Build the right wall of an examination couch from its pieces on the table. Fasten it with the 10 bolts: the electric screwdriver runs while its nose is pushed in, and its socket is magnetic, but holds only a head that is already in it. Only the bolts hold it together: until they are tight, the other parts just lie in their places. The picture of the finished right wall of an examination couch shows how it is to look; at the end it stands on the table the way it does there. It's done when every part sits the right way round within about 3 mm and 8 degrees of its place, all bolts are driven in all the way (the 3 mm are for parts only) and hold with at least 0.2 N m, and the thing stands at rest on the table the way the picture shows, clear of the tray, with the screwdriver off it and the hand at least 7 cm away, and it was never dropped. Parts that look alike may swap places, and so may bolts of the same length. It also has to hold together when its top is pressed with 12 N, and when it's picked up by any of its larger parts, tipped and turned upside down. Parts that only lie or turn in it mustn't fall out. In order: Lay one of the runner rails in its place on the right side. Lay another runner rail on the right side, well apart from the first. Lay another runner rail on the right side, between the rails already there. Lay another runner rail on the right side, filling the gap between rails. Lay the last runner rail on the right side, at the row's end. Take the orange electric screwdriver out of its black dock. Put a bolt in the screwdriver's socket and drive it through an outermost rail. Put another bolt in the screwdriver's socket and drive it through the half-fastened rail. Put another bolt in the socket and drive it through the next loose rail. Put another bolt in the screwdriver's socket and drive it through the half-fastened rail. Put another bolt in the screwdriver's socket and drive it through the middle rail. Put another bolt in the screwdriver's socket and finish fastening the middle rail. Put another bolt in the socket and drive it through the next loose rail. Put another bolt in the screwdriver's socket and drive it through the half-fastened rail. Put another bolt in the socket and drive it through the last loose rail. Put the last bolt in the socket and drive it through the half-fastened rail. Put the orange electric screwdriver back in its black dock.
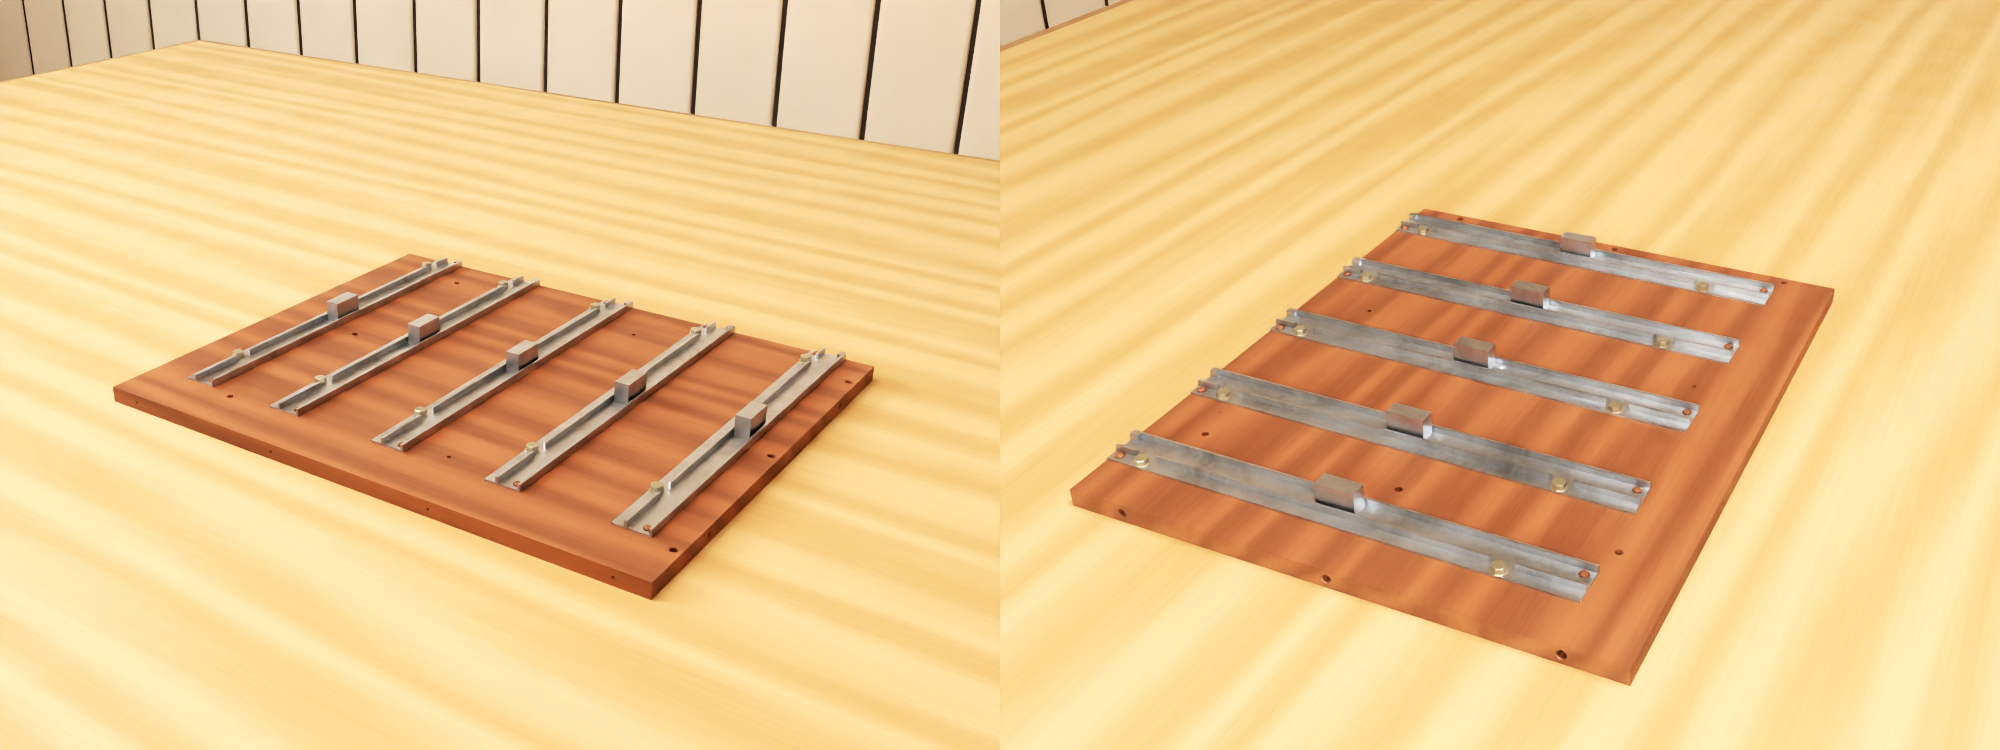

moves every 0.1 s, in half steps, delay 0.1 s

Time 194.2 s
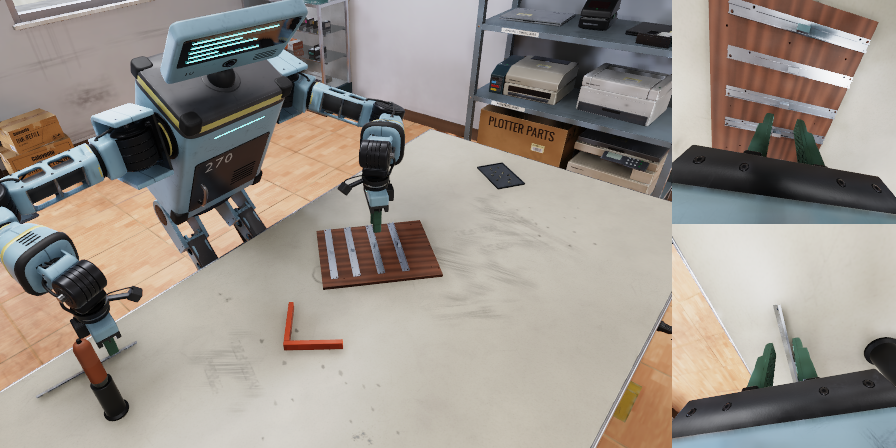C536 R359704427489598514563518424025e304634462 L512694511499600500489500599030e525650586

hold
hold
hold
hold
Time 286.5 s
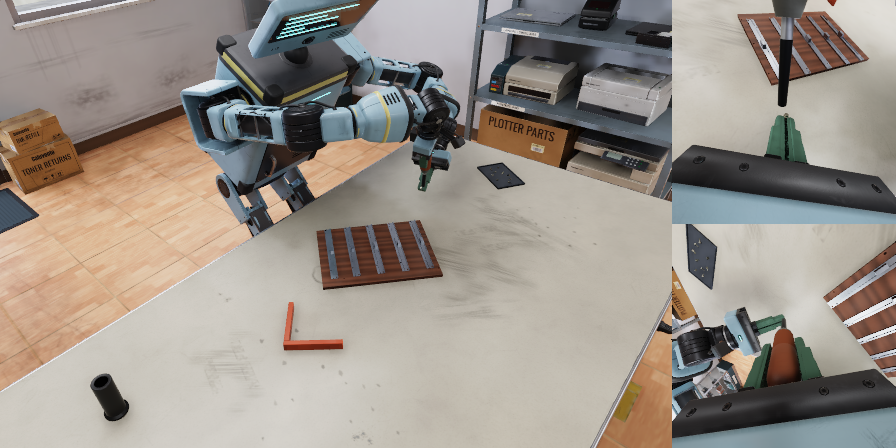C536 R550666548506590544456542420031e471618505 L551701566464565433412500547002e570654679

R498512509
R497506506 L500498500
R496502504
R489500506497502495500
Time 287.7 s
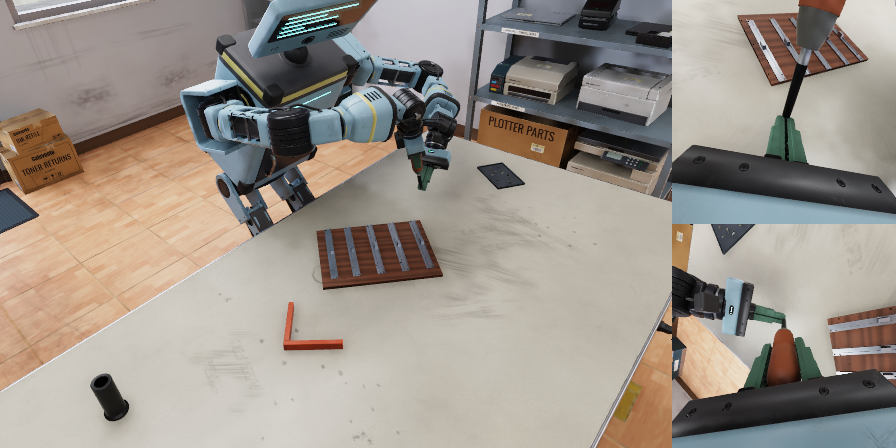C536 R544669552519591538525533409031e464618498 L551701566464565433412500547001e571653679

R499500501483422466500
R499500499489448477500e500508500
R501498501494478492500 Le499500501
Re503496503
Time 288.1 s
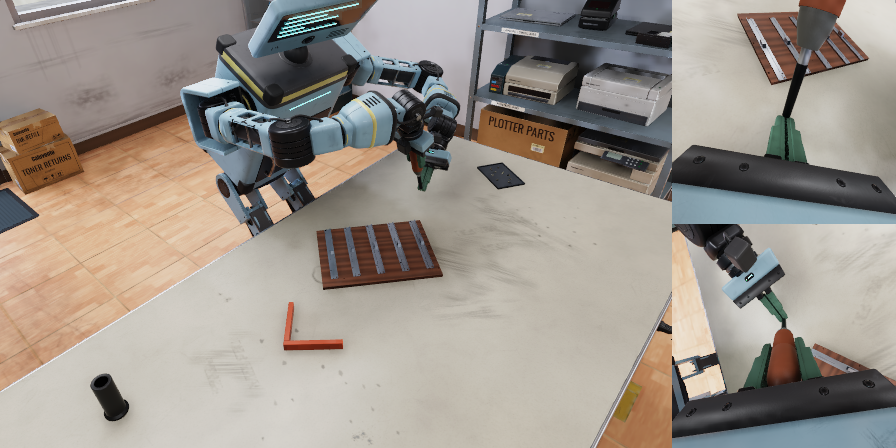C536 R544668552520591537570513430031e464621498 L551700566464565432412500547002e570652679

hold
R501492499
hold
hold
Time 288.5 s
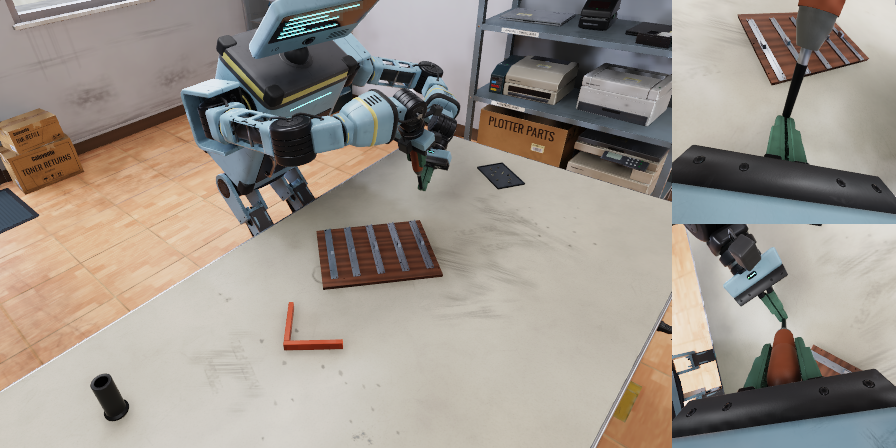C536 R544668553519591537570514430031e465621498 L551701566464565433412500547002e571654679

hold
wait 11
L500500500500500500515
L500500500500500500514
hold
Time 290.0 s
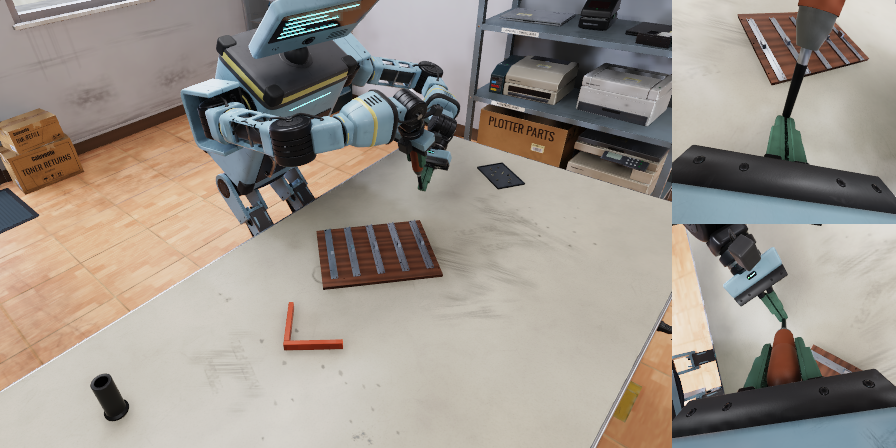C536 R544669553519591537570513430031e465621498 L551701566464565433412500547016e571654679

hold
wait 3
R499492499 L503500508
R494488495 L509502514
R487492488500508503500 L519502515507498498500
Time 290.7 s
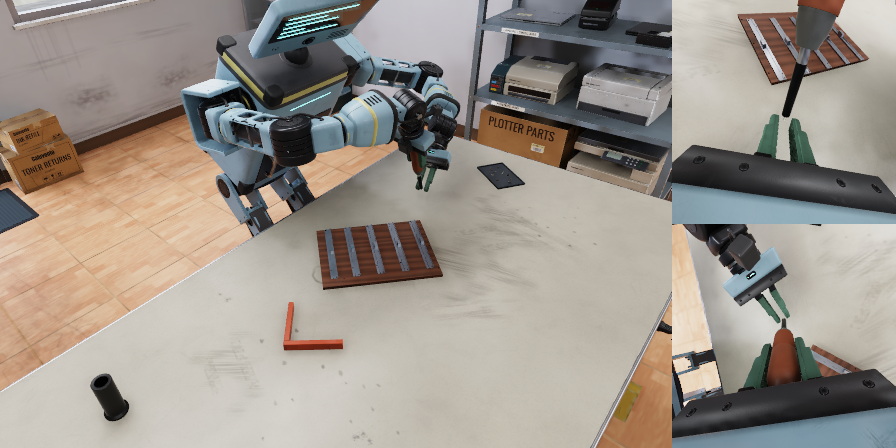C536 R544668552519591537570513430031e464620497 L552701567464565433412500547016e570653680

R481498480500516508500 L530504514517496496500
R473498467501522514500 L545506519522494493500
R461500457501524514500e468484476 L559508527525492493500
R452500446499526516500 L575506533528492493500
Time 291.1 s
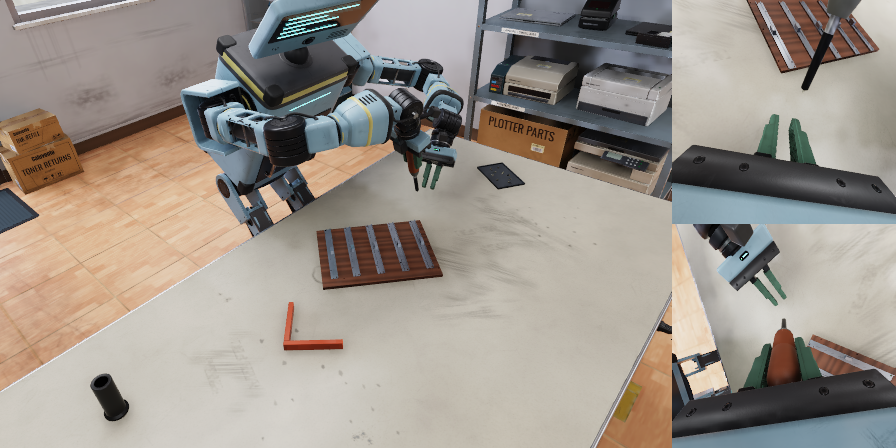C536 R539667547517592535559518421031e459618493 L560702571469574440410497543016e571650679

R444498436499528516500 L586506537529492491500
R440500435498528514500 L590506538529492491500e508480485
R440500435498528514500 L590506538528492490500
R440500435498528514500 L588506539528492490500
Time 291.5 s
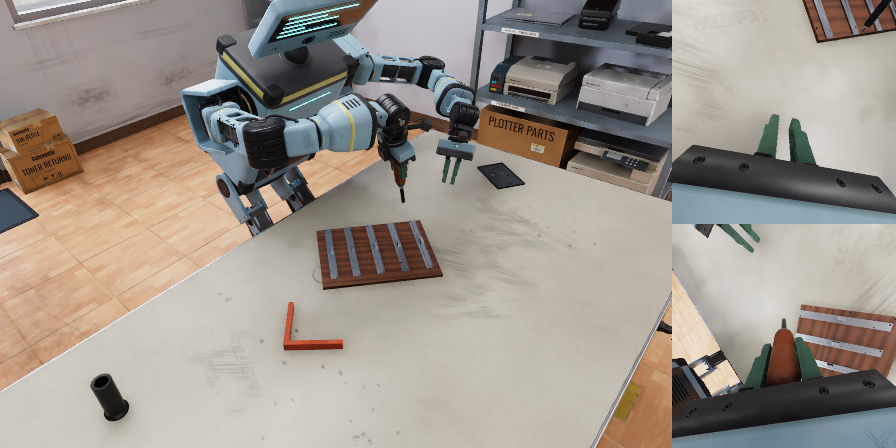C536 R527667533514594530539522411031e446616486 L579703579477587456407494537016e573646677

R441502437498528514500e439492475 L589508542528490490493
R443500435498528514500 L591506539528490487500
R443500435498528514500 L591506539528490487500
R440500435498528511500e440492483 L587508538528490487500
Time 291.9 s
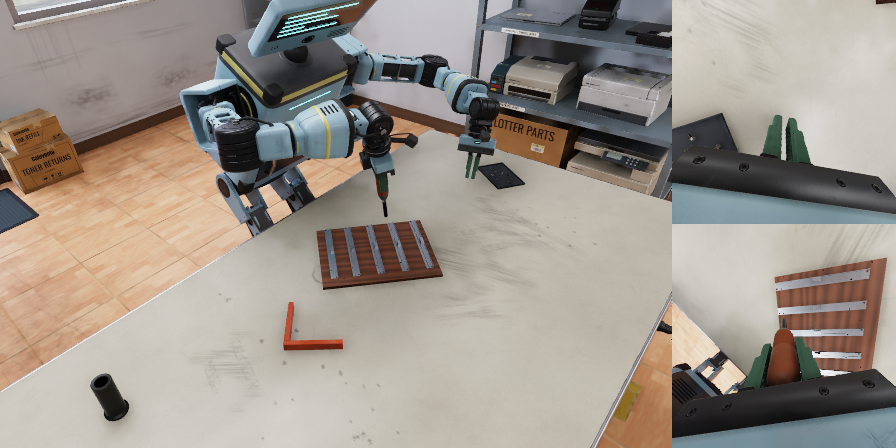C536 R514668519510596526516524404031e433615481 L598705588487596474404494529007e575645671

R441500434498528511500 L581508535528490487500
R441502434496528513500 L570508530525490487500
R440502435495528512500 L557514524521492489500
R441502437495528512500e443494495 L538516515516494491500
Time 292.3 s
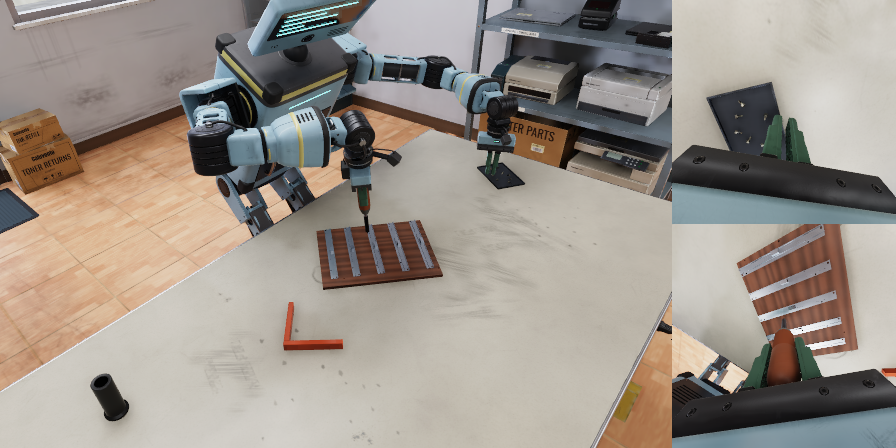C536 R501669504506597522493522403031e420614478 L615707595496600492402498520007e576644663

R443502438495528512500 L520516510512496492500e505496483
R446504441495528512500 L509510505507498495500
R447506445495528509500
R456512453496528510500
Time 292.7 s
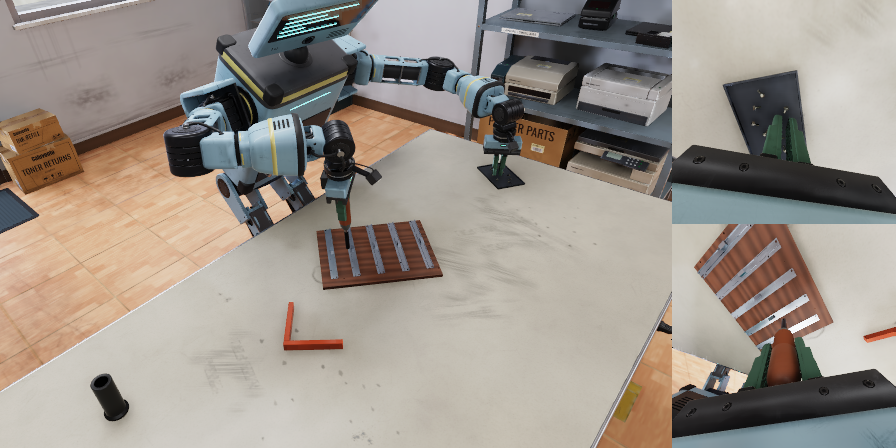C536 R487670489502599517468516407031e409614477 L619709597500600499402500518007e577644660

R468514466495524509500
R482518481496518507500
R493520493496514504500
R499512499
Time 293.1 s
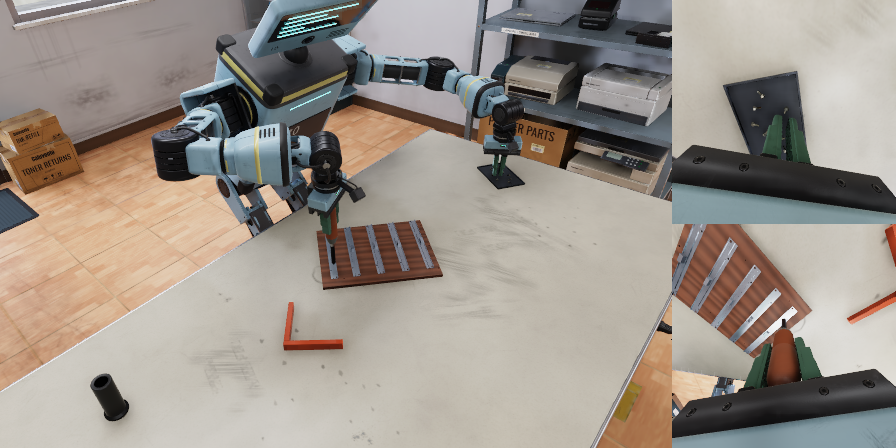C536 R483674484499599513453511412031e406616477 L619709597500600499402500518007e577644660

R499502501
hold
hold
hold
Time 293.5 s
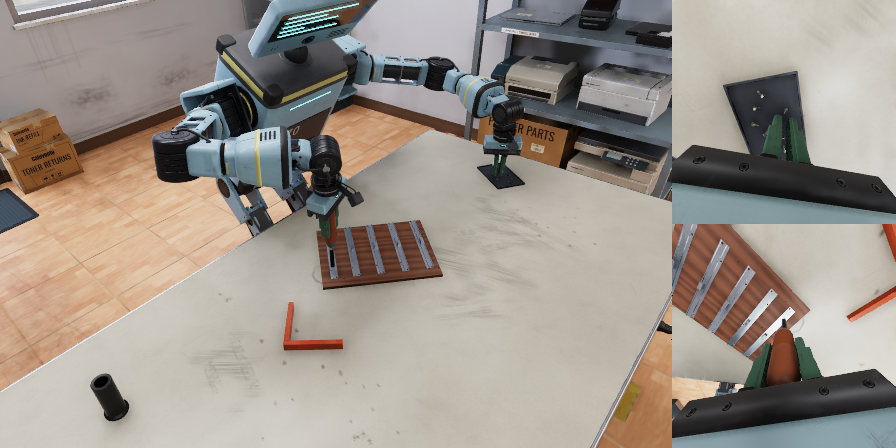C536 R483675484499599513453511413031e406616477 L619709597500600499402500518007e577644660

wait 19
R499498499
R496500499
R491502498
R494506497
R499508499
